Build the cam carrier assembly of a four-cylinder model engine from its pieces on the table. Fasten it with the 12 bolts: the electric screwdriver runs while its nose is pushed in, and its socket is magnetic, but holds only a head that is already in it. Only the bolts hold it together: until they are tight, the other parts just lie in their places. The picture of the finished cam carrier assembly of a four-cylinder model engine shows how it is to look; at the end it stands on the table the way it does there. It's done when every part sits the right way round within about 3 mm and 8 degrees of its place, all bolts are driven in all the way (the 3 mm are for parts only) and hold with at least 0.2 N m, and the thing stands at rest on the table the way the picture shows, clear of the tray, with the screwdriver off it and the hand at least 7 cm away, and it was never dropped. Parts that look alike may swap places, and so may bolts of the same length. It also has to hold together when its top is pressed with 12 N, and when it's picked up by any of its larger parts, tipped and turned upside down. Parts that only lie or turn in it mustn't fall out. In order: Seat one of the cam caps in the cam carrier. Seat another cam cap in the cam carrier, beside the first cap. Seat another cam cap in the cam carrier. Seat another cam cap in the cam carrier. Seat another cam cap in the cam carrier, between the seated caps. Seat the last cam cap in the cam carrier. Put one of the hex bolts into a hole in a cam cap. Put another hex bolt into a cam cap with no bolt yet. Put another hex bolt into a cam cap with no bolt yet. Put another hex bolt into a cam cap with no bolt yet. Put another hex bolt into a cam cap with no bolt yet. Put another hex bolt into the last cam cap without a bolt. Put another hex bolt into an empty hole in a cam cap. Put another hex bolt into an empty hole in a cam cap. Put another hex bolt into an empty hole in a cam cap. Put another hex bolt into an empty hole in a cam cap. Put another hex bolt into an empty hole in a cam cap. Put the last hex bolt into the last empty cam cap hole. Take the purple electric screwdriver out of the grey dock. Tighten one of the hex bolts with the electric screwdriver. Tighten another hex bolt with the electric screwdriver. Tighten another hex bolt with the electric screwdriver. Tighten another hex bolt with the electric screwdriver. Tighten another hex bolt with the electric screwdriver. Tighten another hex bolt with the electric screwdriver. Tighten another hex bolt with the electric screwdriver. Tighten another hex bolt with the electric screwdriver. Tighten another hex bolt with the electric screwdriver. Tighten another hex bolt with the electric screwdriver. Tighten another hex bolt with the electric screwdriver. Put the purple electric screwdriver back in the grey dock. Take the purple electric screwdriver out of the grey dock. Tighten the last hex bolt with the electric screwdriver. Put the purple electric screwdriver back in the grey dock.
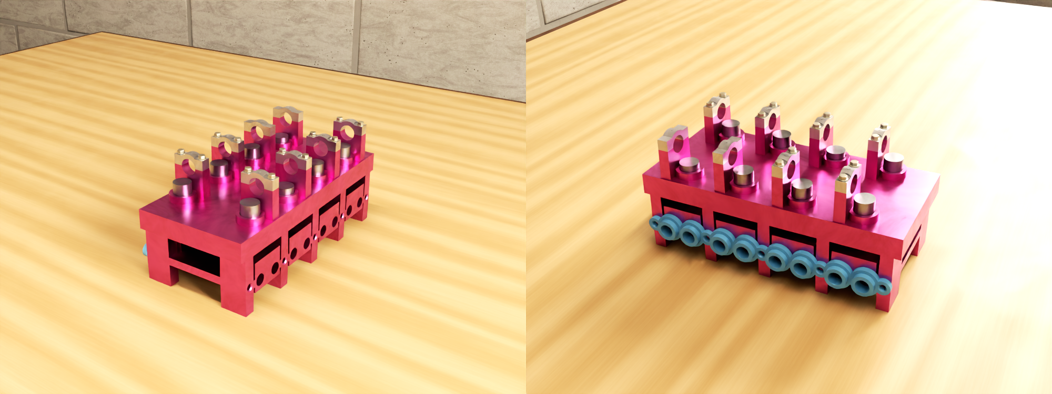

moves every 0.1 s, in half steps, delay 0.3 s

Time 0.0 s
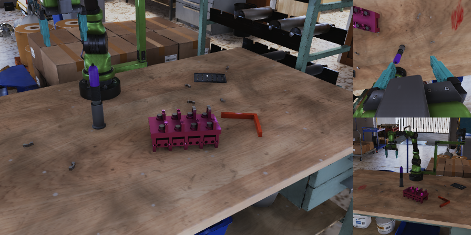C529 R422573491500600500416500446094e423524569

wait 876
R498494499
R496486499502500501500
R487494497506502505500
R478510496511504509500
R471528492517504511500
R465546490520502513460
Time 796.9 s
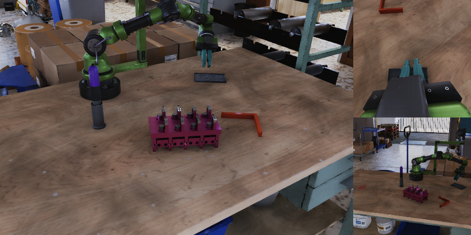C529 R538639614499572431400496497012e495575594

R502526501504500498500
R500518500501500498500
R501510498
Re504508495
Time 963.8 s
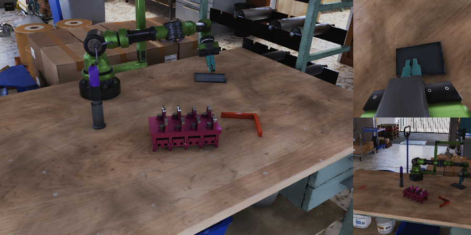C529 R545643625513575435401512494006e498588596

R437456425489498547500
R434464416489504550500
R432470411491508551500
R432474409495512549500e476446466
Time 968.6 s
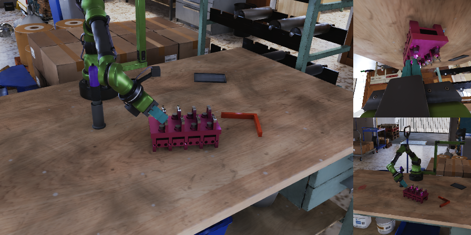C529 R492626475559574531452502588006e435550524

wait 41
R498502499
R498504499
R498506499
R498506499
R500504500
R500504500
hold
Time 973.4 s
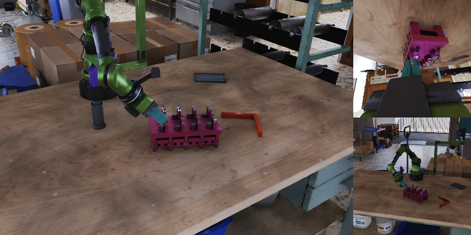C529 R492627475559574531452502588006e435550524

hold
hold
R500502500
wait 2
R500502500
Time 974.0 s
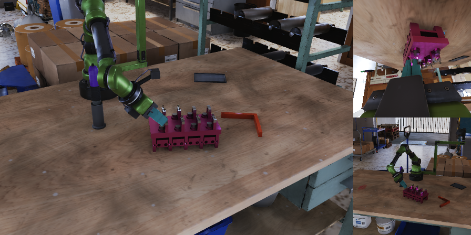C529 R492628475559574531452502588006e435551524

hold
hold
hold
hold
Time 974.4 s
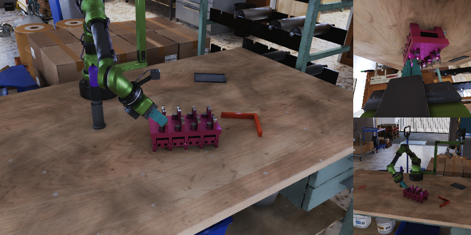C529 R492628475559574531452502588006e435551523

hold
hold
hold
hold
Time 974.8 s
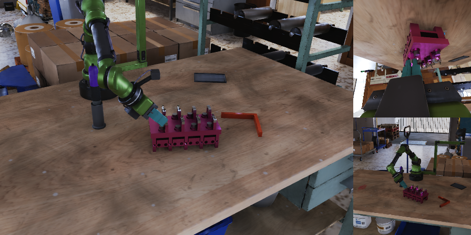C529 R492628475559574531452502588006e435551523

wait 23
R502502501
R503504500
R503506500
R500508500
R500508500
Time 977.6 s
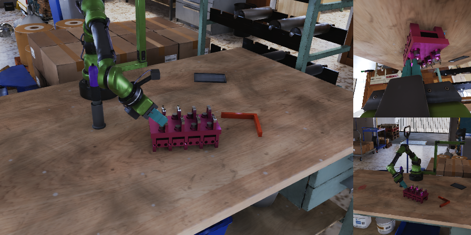C529 R492628475559574531452502588006e436551523

hold
R500502500
hold
R500502500
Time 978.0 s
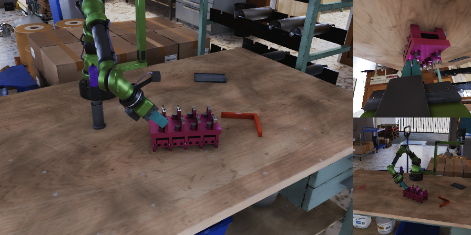C529 R492630475559574531452502588006e436552523

hold
hold
hold
hold
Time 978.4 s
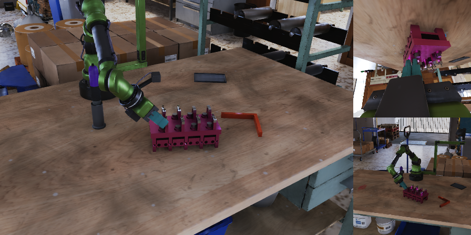C529 R492630475559574531452502588006e436552523

hold
hold
hold
hold
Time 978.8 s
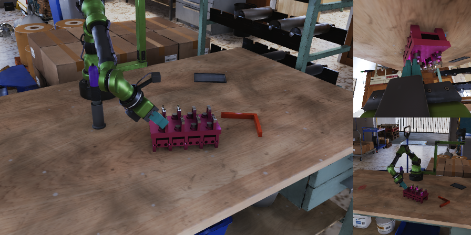C529 R492630475559574531452502588006e436552523

hold
hold
hold
hold
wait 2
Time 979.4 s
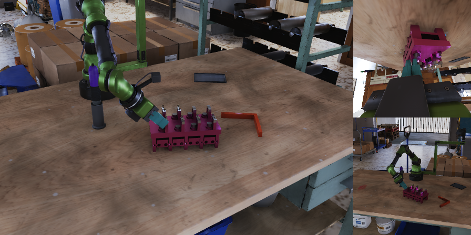C529 R492630475559574531452502588006e436552523

hold
hold
hold
hold
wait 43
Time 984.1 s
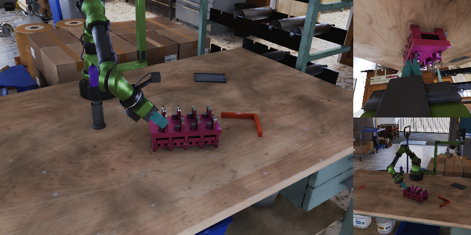C529 R492630475559574531452502588006e436552523

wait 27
R500500500500500500515
R500500500500500500505
hold
hold
hold
hold
hold
R500490500
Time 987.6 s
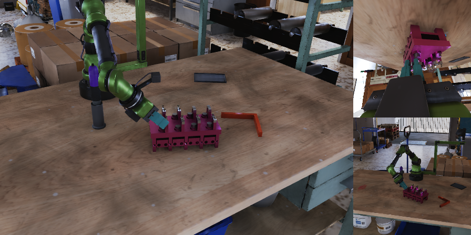C529 R492630475559574531452502588011e436552523

R500478500
R499466502
R499460502
R498464503502500504500
R494470505504500508500
R490478510509498515500
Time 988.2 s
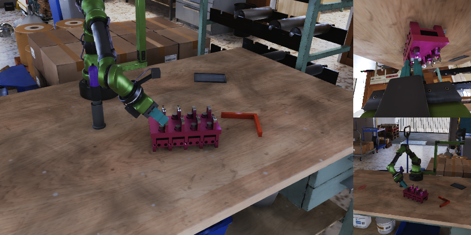C529 R492625475559574531452502588011e435549525

R485482513513498523540
R478482521515498532540
R470480525516500541540
R467478530516502545540
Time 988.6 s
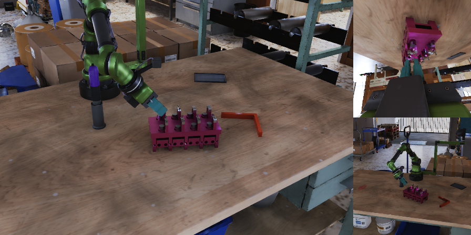C529 R490618477551579536451492587011e437548527

R461478533513502548538
R460482535509504550500
R460484535505506552500
R457486535502506552500
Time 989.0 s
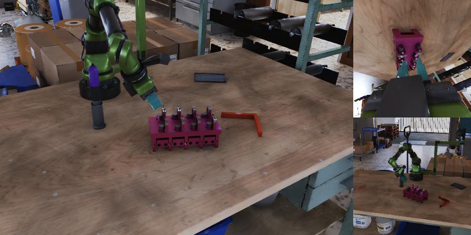C529 R484614483528586544458470585039e442547529

R457488535498508552500
R457490535493510551500
R457490535491510551500
R459492534486508550500
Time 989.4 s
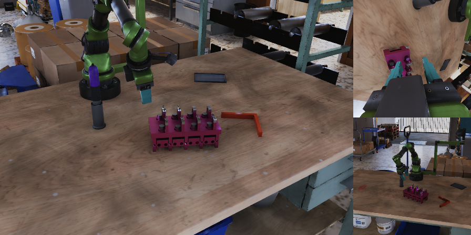C529 R475611490496589545477455586056e447544535

R459492534482508549500
R459494534479510547500
R459496534476510544500e500478538
R460498532472510542500
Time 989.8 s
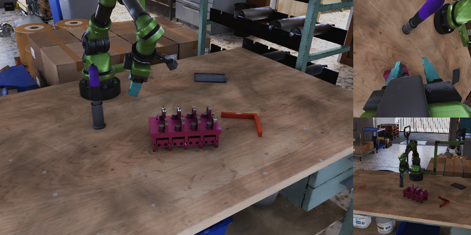C529 R465609497466586539500459591056e451539544

R463500527470508538500
R468502521474506530500
R475504516480506522500
R477506513485504516500
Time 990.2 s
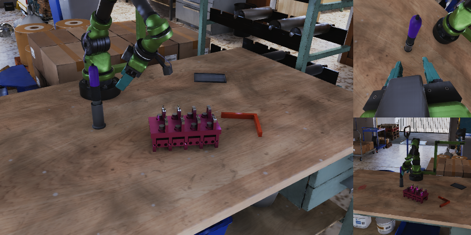C529 R456608504442577526518481597056e451535552

R479510511490502510500
R474520510
R470530509499500502500
R463536509
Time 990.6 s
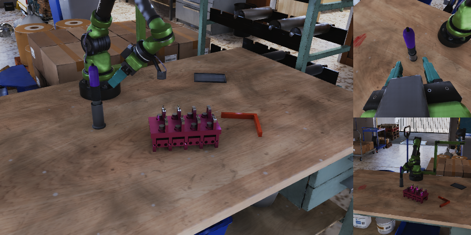C529 R451609508431570517523498597056e451533555

R459540511
R463536509
R472528506
R481520505
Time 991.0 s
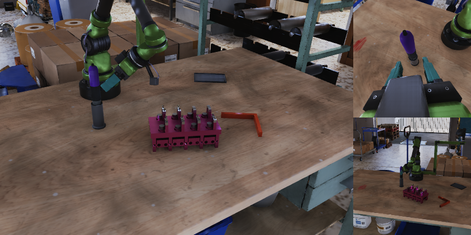C529 R443616510430569517523500597056e449533555

R486514505
R493508502
R497502500
hold
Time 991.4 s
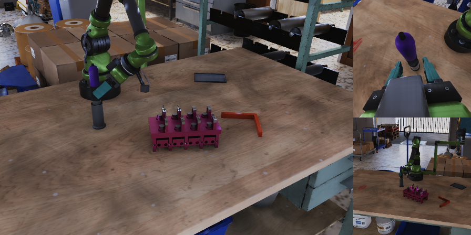C529 R437622511430569517523500597056e449533555

hold
R500500500
hold
hold
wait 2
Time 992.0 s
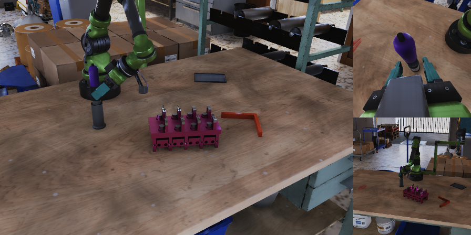C529 R437622511430569517523500597056e448533554

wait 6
R494506501
R490512503
R488512503
R489510501
R492508501
R494508501
R496506502
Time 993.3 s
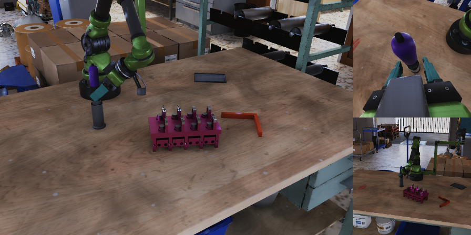C529 R435624512430569517523500597056e448533554

R496504502
R497504500
R497504500
hold
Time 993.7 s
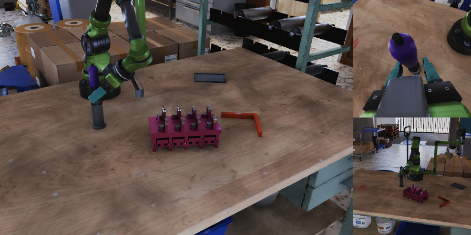C529 R433626512430569517523500597056e448533554

R497502500
hold
hold
R502500501500500500460
